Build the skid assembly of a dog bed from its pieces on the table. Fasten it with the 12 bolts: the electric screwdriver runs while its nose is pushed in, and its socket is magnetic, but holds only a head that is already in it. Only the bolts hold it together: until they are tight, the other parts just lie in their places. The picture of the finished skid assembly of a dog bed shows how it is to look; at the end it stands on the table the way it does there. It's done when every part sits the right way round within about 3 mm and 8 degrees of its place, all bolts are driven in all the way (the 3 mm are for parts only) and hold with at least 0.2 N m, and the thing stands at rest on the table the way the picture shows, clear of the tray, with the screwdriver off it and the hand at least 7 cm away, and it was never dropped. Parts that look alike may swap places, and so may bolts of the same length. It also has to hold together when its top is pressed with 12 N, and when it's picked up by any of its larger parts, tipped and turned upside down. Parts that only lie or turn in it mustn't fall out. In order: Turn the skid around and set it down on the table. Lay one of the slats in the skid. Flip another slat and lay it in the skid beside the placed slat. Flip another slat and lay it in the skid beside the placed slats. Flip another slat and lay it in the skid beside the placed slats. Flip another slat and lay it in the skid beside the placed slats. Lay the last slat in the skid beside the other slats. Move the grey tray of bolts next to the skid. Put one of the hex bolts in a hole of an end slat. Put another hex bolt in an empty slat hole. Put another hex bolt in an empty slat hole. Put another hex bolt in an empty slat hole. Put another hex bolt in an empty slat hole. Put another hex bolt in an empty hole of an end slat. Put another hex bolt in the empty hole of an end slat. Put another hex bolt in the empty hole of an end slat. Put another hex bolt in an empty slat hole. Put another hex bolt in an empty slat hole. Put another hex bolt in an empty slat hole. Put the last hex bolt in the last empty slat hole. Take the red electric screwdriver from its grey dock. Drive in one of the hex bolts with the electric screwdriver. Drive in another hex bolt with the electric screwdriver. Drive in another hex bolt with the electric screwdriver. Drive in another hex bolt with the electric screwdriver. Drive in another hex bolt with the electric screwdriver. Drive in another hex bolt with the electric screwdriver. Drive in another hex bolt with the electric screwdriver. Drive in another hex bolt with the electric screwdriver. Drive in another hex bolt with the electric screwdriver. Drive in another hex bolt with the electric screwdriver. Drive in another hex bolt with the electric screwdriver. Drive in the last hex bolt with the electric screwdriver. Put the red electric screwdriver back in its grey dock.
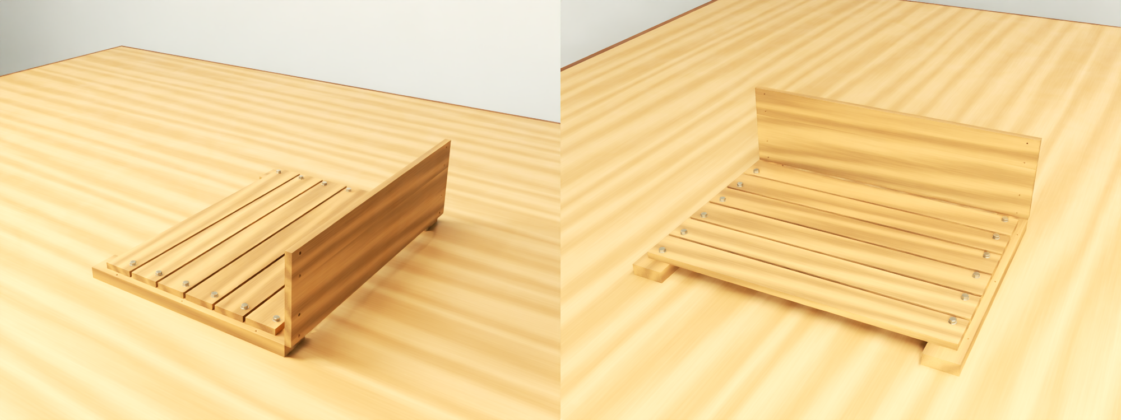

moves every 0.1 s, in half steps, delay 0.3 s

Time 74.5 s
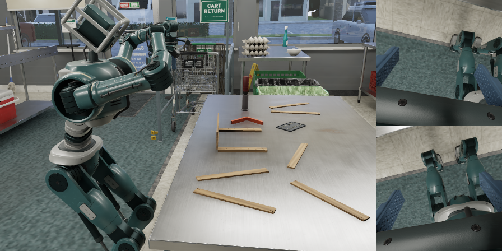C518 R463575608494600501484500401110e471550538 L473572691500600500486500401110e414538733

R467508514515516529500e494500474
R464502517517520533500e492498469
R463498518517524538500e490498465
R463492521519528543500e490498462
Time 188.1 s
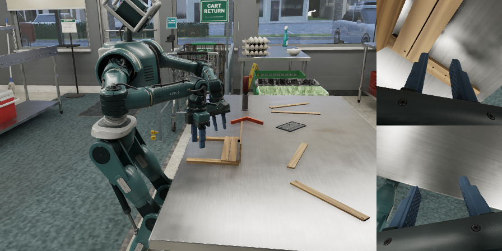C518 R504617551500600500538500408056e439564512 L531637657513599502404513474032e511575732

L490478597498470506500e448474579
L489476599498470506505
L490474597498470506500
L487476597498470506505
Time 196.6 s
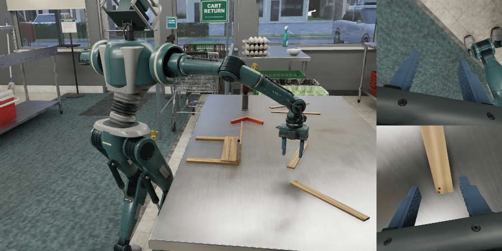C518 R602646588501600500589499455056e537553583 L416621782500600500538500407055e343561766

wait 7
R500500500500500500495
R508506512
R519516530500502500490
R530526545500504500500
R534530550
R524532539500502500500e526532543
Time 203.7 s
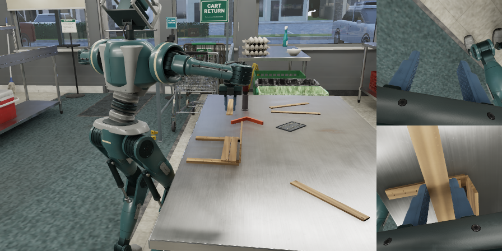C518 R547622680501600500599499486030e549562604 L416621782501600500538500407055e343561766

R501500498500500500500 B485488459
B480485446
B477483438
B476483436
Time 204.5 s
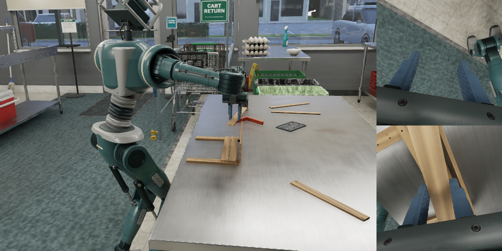C518 R547622630501600500592499461030e529562557 L447621763500600500512500401055e372561767

B497497489
B498495488
B494490474
B489483456
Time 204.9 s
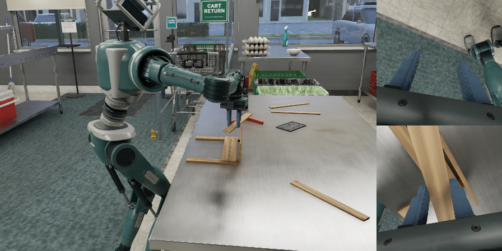C518 R544621613501600500588499453030e520562542 L456621755500600500504500400055e382561765

B485478444
B484475437
B483475436
B484477440
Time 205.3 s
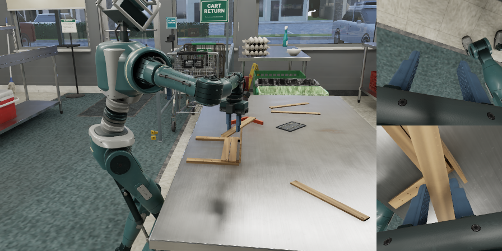C518 R540621591501600499582499442030e508562523 L470621742501600500491500400055e397561761

B487481450
B491486463
B496493480
hold
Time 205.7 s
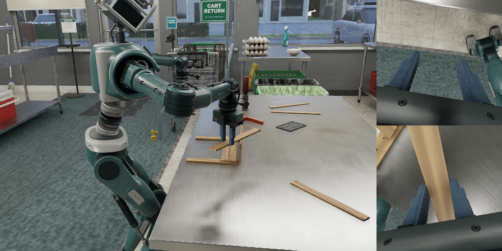C518 R529621557501600500570499428030e485562497 L488621719500600500474500404055e420561751

hold
hold
hold
hold
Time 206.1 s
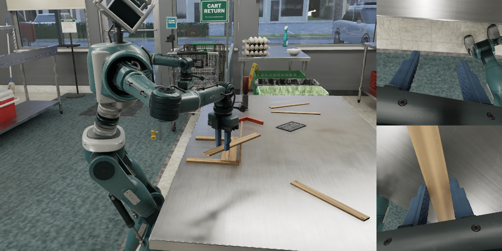C518 R527621552500600499567499426030e480562493 L491621715500600500470500405055e424561749

hold
hold
hold
hold
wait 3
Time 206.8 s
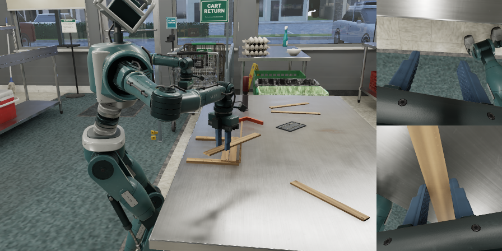C518 R527621552501600499567499426030e480562493 L491621714501600500470500405055e424561749

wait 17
R500498518508504507500 L506498484
R499496544518512516500 L514496459496500502500
R499496560524516521500 L524494436493498502500
R501496564527516521500 L531492415493498502500
R501494564528516519500 L533488404492498503500
R499494562528516519500 L531486400490498502500
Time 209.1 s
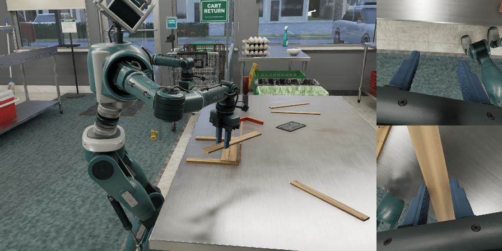C518 R527621560491599511561514422030e484564495 L494621706500600497471497404055e430562748

R501492564530516518500 L531488403485498503500e572510472
R501492564530514518500 L531490405478496505500
R499494562531516516500 L527492420472494508500
R499494562531516516500 L521496436468494509500
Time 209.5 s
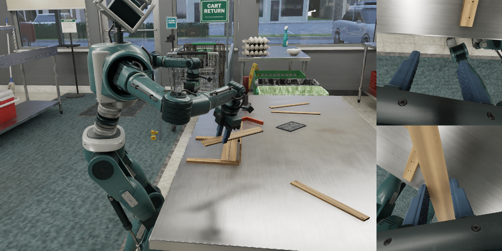C518 R527619574479592534547539421030e488568499 L501618685498599489472489405055e447566742

R499494562532516515500 L516496451465494507500
R502496565531516513500 L513496461465492507503
R502494562532516512500 L510496467465492507500
R499494562532516512500e501520508 L508498472465494507496
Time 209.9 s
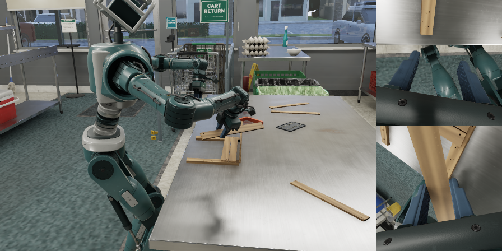C518 R527618588474578557532562429030e490573501 L506616669492594467478466409055e454570738

R499494562533516510500 L507498477465494507500
R499494562532516509500 L507498480465492507500
R497494561532516509500 L507498482465492504500
R496496560533516507500 L506498484465494504500
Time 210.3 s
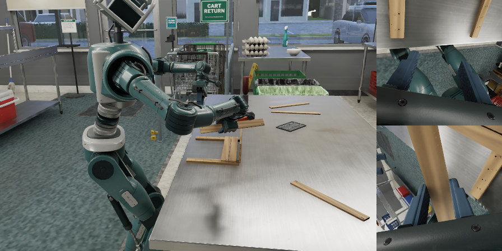C518 R527617602476559577517581443030e490578504 L508615663490581442486442420053e452575738

R495496561534516506500 L505498485466494505500
R496492563534516506500 L505498485465492504500
R496492563533516505500 L505498485465492504503
R499492562534516503500e487558534 L503498487465494504500
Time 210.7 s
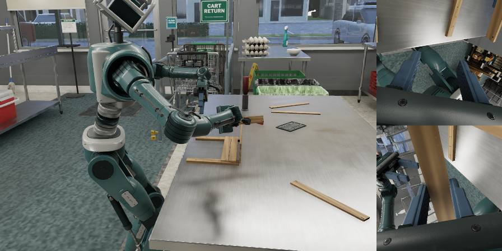C518 R526616616483536592506593464030e489587507 L509615659490563423492422438053e449580738

R499494562534516503500 L503498487465494501497e487526494
R500496561533516502500 L503500487465492501495
R500498540523512501500 L503500487466492503500
R500498516 L505500485466492503500
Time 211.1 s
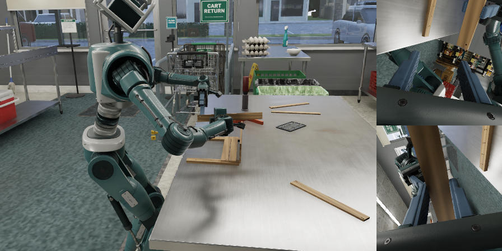C518 R526614630494511599500599489030e485600515 L510614656493539408497408461056e445587736

L505498485465492501500
L504498483466494500500
L502498470474496499500e492544469
L501498456487498500503
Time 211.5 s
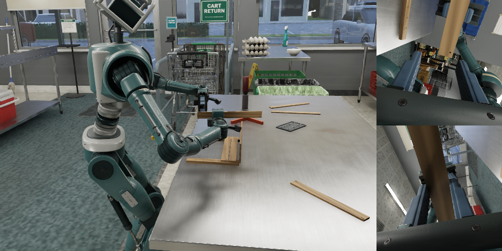C518 R526614635499501600499600499030e482607520 L511614654499513401500401487051e442595733

L501498450494498500500
L502500452499500502496
L500502469500500500500
L502500489
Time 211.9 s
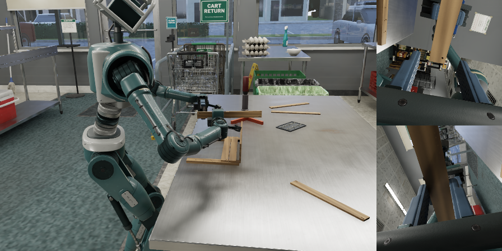C518 R526614635499501600499600499030e482607520 L511613645501500400500400500054e442602727

R500500500
hold
hold
hold
hold
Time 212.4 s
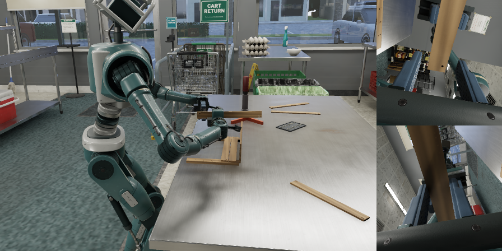C518 R526614635499501600499600499030e482607520 L512613641501500400500400500050e443604725

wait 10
L501500496500500500496
L504500483
L508498470502500501492
L509498465
L508498472500498500500
L505500485
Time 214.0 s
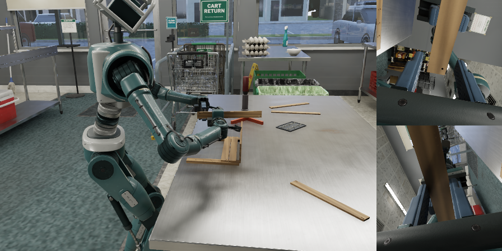C518 R526614635499501600499600499030e482607520 L513613638501500400501400500042e445604724

L501500496
hold
L500500500500500500460
L500500500500500500460
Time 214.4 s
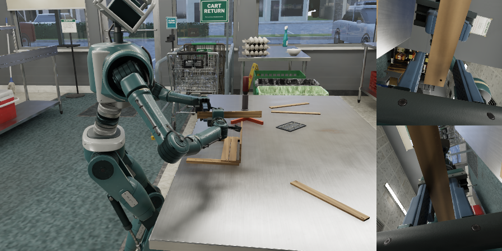C518 R526614635499501600499600499030e482607520 L514613634502500400501400500042e446605722

L500500500500500500462
hold
hold
hold
hold
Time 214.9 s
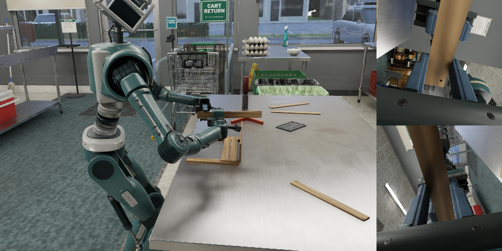C518 R526614635499501600499600499030e482607520 L514613634502500400501400500030e446605722

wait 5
R500500500500500500515
R500500500500500500512
hold
hold
hold
hold
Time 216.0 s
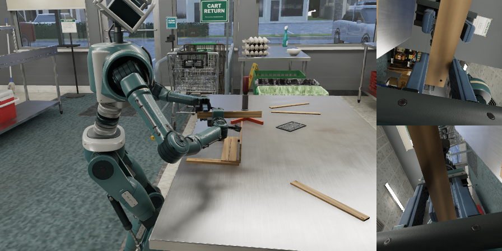C518 R526614635499501600499600499042e482607520 L514613634502501400501400500030e446605722

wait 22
R500500500500500500505
R500500487
R502500464500500500513
R501500440497498500500
R501500422493496499500
R500502421483492498500 L502502504507506501500
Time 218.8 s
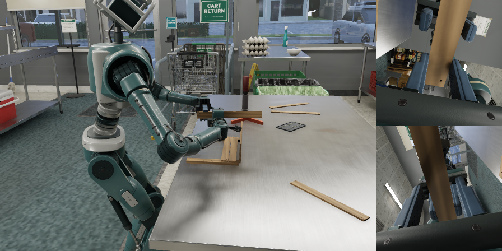C518 R526614632499501600499600499055e481606517 L514613634502500400501400500030e446605722

R499502431473486498500 L505506510518518500500
R501502440469484497500e521432460 L508508512524524497500
R503502444467484498504 L511508512525526498500
R503500447469484497500 L511508512527526497500
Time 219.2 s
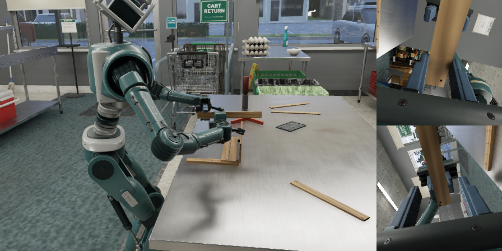C518 R526614615493514599501599486055e479596506 L514614635496507400501400493030e450603722

R503500447468484494500 L511508512526526494500
R502504449467484493497 L511508512525526492500
R501504450467484493500 L511508512525524492500
R499504452467484493500 L511510512525524492500
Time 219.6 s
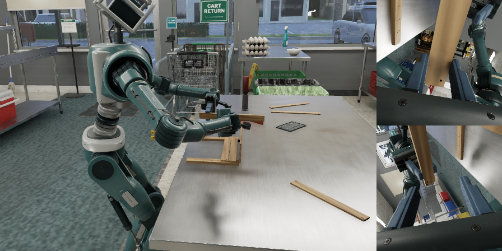C518 R526614603482538591507593463059e483584501 L516616637477526406494404474030e461596720

R501502450468486491500 L511510512525526490500
R502502452469486490500 L509508511523526488500
R502502452469484490500 L509508511522526487500e538464477
R501502453469484490500 L511510512522526487500
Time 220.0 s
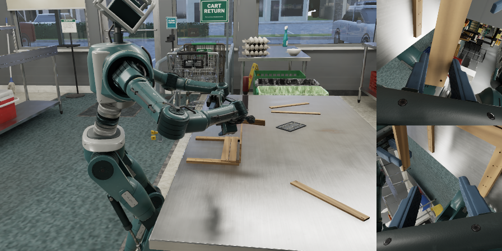C518 R527615592476560576518580442056e485577499 L519618640462545419482411459030e472589715

R501502453471484488500 L511510512523524486500
R499502452471484485500 L511508512522524484500
R499502449471484485500 L510508513520526483500
R502502449471484485500 L508508512518526482500
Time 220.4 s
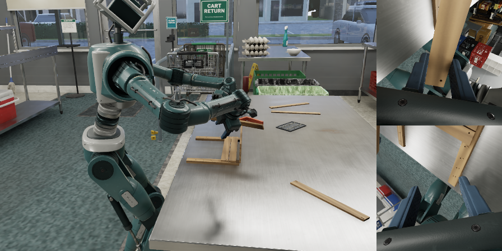C518 R527616581474578557532563429056e486573498 L521620642453562437464421450030e479582709

R502502449472484484500 L509508511518526482500
R501502450472486484500e494478492 L509508511517526480500
R499502452472486484500 L511508512515524479500
R499502452472484481500 L511508512515524479500
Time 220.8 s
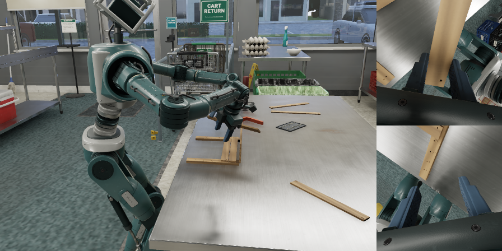C518 R527616570479591535547541422056e485569497 L523622645452576457444435448030e484577705

R501502450473484479500 L510508513515526479500
R501502450474484481500 L510506513513526479500
R501502450476484479500 L511508512511524478500
R502500464482490484500 L511508512511524475500
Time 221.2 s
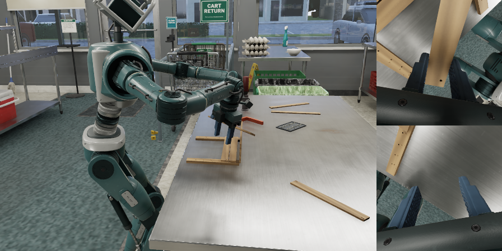C518 R527616559490599513561516422056e483565495 L525624648458588476425452454030e486572703

R500500484492496493500 L511508512510526477500
L511510512508526475500
L511508512508524475500
L511508512505524475500
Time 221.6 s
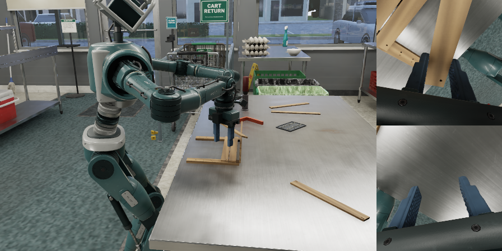C518 R527616552501600499568499426056e480563493 L527626651471595490410470467030e486570704

L510510513505526475500
L508516512504526474500e488494526
L508520512501526474500
L508530512501524474500
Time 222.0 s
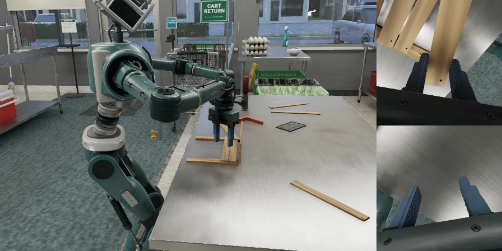C518 R527617552500600500568499426056e480563493 L530628654489599499402489485030e484569708

L508542509501524474500
L506552505500522479500
L504558501499518483500
L502560501498512487500
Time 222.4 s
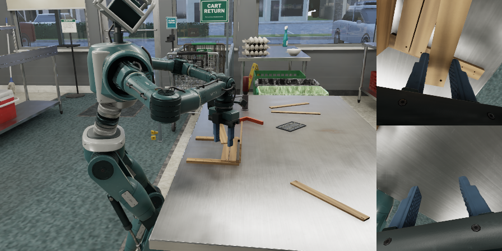C518 R527617552500600500568499426056e480564493 L531635657509600501401509504030e481571714

L500554500496510489500
L499538502498506493500
L499516502500502497500
hold
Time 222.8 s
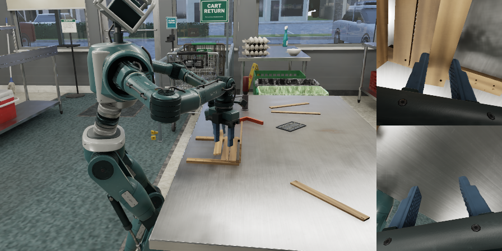C518 R527617552500600500568499426056e480564493 L532648657520598497403520515030e477577716

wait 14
L502502501
L503512508
L505518512498500499500
L503512508
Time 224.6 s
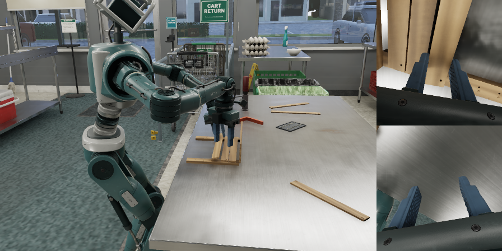C518 R527617552500600500568499426056e480564493 L532650657521598497404521516030e477578716

L502504501
hold
hold
hold
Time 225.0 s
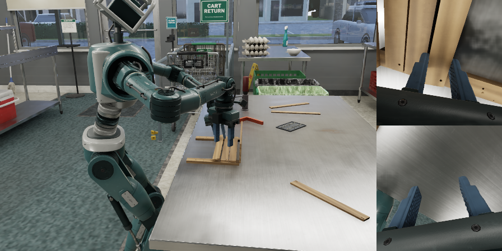C518 R527617552500600500568499426056e480564493 L533653659521598497404522516030e476579716

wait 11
L498502499
hold
L498504499
L500504500500500500514
L500502500500500500508
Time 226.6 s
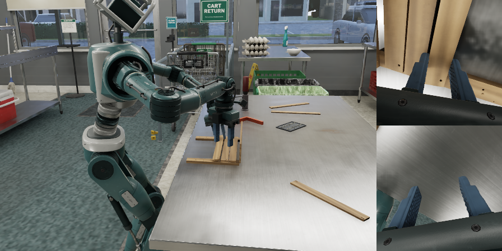C518 R527617552500600500568499426056e480564493 L533653658521598496404522515030e476580716

hold
hold
L498496493502500501497
L494488482
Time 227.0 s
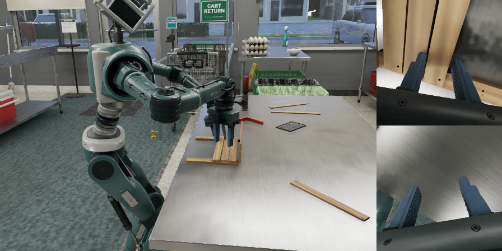C518 R527617552500600500568499426056e480564493 L533654658521598496404522515038e476580716

L489486461500500500492
L479490432e522500469
L472496416500500500492
L474500414
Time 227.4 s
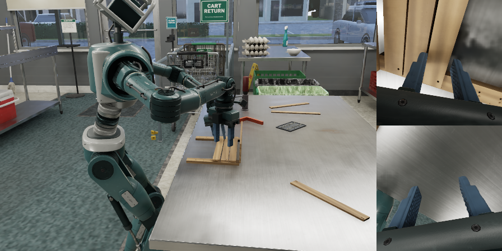C518 R527617552500600500568499426056e480564493 L531652654521598497404521515027e477580714

L479504426500500500497
L486506449
L494510471
L500510487
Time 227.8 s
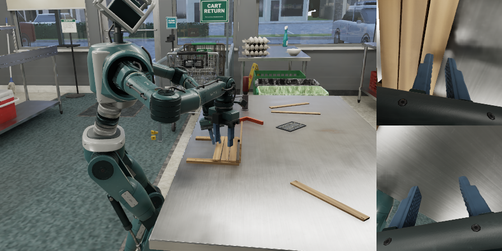C518 R527617552500600500567499426056e480564493 L526651636521598497404521516016e483582703

L503506497
L503502500
L506502500
L508502499
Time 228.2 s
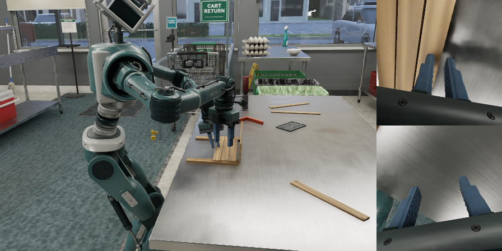C518 R527617552500600500568499426056e480564493 L525653632521598497404521516016e484583700

L507502498
L505502497
hold
L503500503
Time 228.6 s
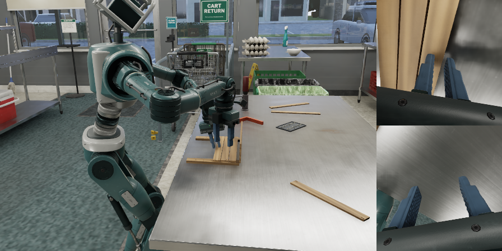C518 R527617552500600500568499426056e480564493 L526653632521598497404521515016e484583699

hold
L503500500
L503500497
L503500500
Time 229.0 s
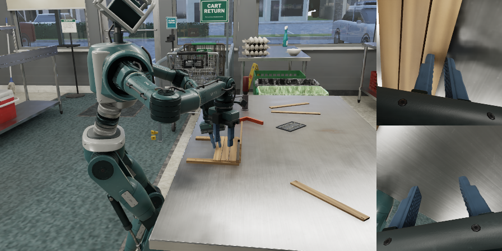C518 R527617552500600500568499426056e480564493 L527653632521598496404521516016e484583699

L504500501
hold
L503500500
L500502500
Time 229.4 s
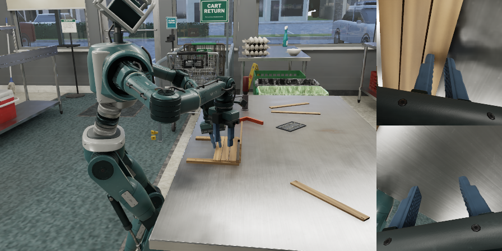C518 R527617552500600500568499426056e480564493 L527653632521598497404521516016e484583699

L498502499
hold
hold
hold
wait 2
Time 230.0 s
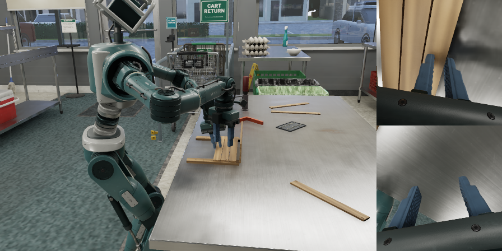C518 R527617552500600500568499426056e480564493 L527653631521598497404522515016e484583699

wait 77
L500500500
L496484502500496500500
L492464503500488503504
L492456509500478503500
L490460521500470506500e502480513
L483464541500464506500
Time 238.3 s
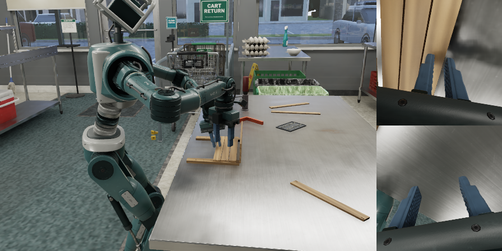C518 R527617552500600500568499426056e480564493 L526649632521598497403521511020e484582700

L473470562500462506505
L469476576498464506500
L466480582498464506505
L464482585498464506500
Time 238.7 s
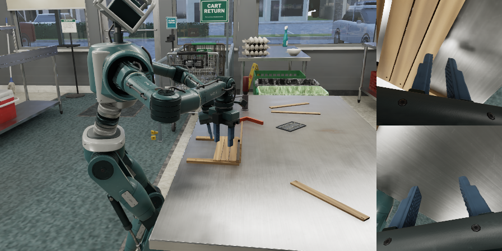C518 R527617552500600500568499426056e480564493 L522641640517598503403517486025e482578707

L465482586498464506504
L465482586499464507500e448482563
L464482585499464507505
L462478584498464506500
